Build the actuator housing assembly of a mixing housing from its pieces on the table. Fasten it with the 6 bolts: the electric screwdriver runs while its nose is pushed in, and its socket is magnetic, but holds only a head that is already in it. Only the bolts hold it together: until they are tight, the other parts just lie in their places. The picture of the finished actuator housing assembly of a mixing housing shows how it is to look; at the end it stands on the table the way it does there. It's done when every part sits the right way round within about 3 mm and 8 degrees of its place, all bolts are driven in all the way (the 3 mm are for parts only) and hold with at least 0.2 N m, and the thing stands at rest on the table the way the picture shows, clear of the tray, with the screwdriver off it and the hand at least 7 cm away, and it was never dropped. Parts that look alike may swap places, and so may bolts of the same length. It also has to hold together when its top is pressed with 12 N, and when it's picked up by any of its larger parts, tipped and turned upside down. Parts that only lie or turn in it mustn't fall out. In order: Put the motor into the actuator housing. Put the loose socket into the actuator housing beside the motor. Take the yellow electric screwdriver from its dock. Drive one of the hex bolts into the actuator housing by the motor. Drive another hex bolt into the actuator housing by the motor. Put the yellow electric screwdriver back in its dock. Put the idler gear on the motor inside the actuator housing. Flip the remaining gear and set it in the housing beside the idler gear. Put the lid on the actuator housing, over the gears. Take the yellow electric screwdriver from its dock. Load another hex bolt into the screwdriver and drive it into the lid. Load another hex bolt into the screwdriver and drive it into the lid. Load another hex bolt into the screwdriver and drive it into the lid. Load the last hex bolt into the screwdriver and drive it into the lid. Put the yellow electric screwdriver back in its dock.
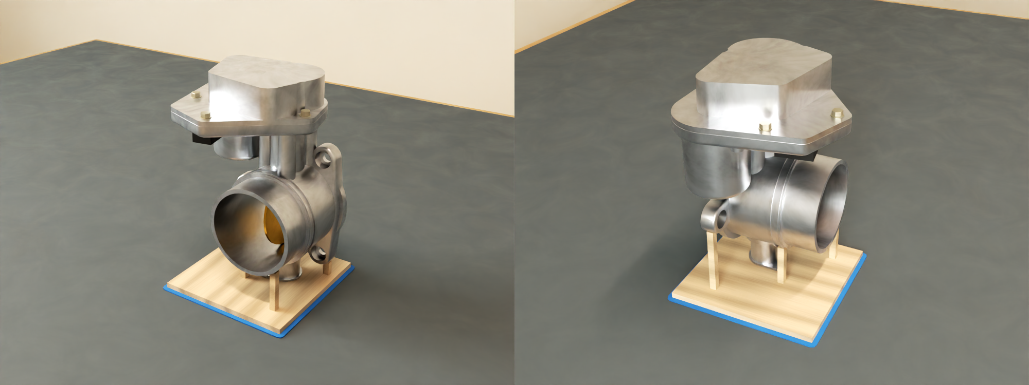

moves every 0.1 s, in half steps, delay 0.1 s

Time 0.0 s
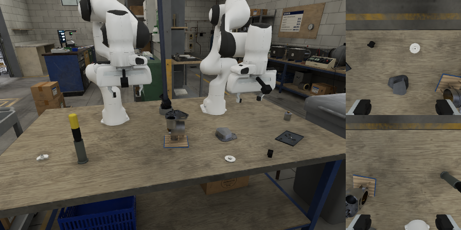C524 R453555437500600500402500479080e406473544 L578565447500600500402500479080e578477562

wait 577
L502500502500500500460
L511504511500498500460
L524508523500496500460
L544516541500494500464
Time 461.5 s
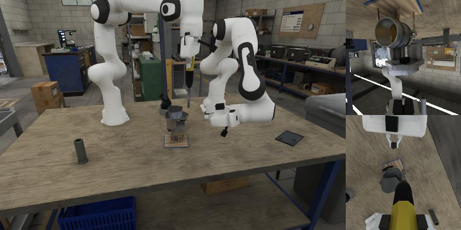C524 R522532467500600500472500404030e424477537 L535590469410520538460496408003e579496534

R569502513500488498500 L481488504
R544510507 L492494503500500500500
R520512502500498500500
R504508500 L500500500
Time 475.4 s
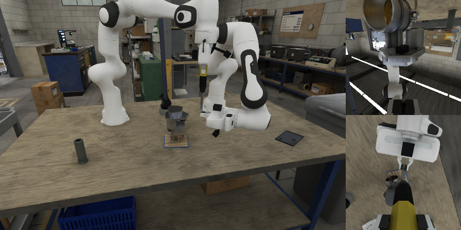C524 R532539469500600500478500403030e431480534 L532588469408501539461498408004e581501529

R500494500
hold
R500496500
hold
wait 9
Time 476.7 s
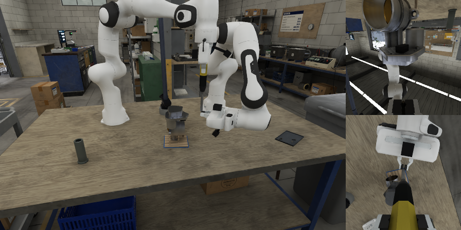C524 R532538469500600500478500403030e431480534 L532588469408500539461498408004e581501529

hold
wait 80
L500502500500500500514
L500502500500500500507
hold
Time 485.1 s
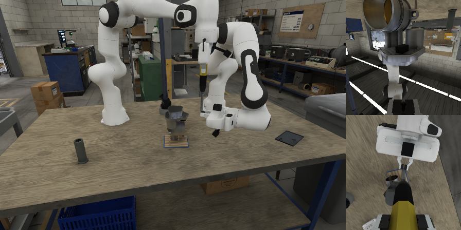C524 R532538469500600500478500403030e431480534 L532588469408500539461498408006e581501529

hold
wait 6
L502500498
R500494500 L506502497
R496488502 L517508496
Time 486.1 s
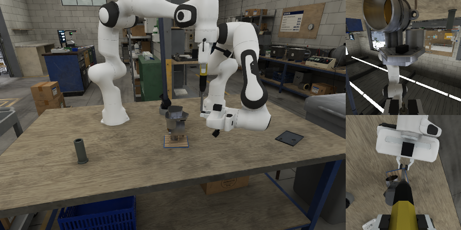C524 R532538469500600500478500403030e431480534 L532588469408500539461498408011e581501529

R489480509 L529514493496500500500
R476478520 L541518492488500499497
R456484538 L553520497472502495505e506502499
R441496548 L564524505458504494500
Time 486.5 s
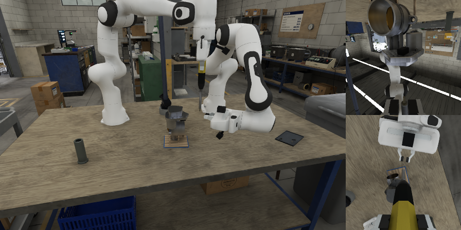C524 R530535471500600500477500403030e428478536 L538591468408502539461494408011e583503528

R441508550 L571526511445506490500
R451518541 L579528514439510488500
R471528527 L579524512437514487500
R487530513 L581524512437516487500
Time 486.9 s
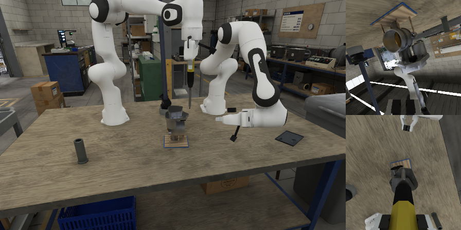C524 R517538482501600500477500403030e415473545 L555597470411525538455458421006e586498532

R496526504 L581526514439520486500
R500512500 L579526518441524486500
R500504500 L581528518441526486500
L583528519443530484500
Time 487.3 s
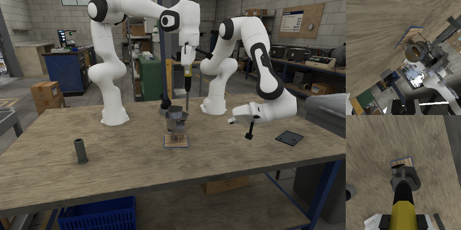C524 R517542483500600500478500403030e415473545 L572603473420548534441433455006e588493538

R500498500 L581530516446532482500
L581530514448534482500
L581528516450538483500
L579524518452542481500
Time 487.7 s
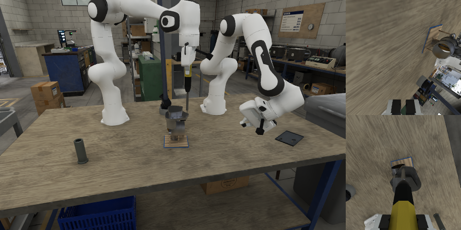C524 R517542483500600500478500403030e415473545 L590609477433569528428431500006e589490542

L581524518454542479500
L583526519456544477500
L583526519460546478500
L581526516462548476500
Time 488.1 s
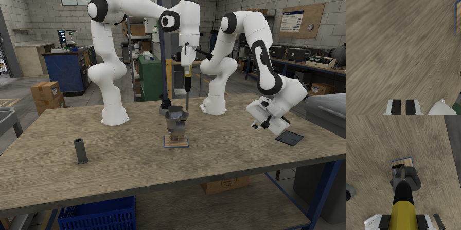C524 R517542483500600500477500403030e415473545 L607614480452586520428449546006e591487546

L581526516464550474500
L577526516468552475500e502498502
L579524516473554473500
L579524516475554471500
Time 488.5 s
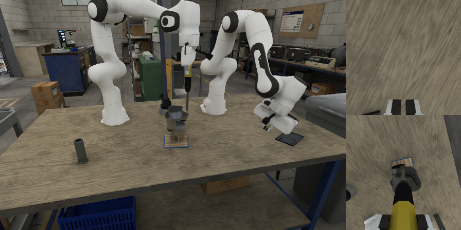C524 R517542483500600500477500403030e415473545 L624620484474596511447476581006e592486548

L577526516479552472500
L569528515483546474500
L553534512488536479500
L536536506493524485500
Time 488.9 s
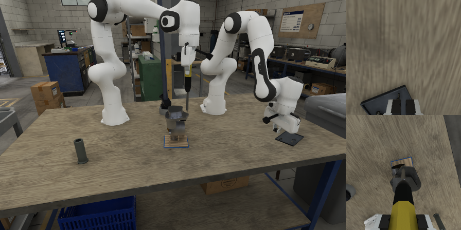C524 R517542483500600500477500403030e415473545 L638624487493600503475495597006e595488547

L518532502497510492500
L508522501
hold
hold
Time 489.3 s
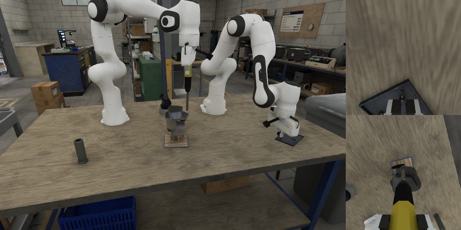C524 R517542483500600500478500403030e415473545 L644631487500600500485500599006e598492543

hold
hold
hold
hold
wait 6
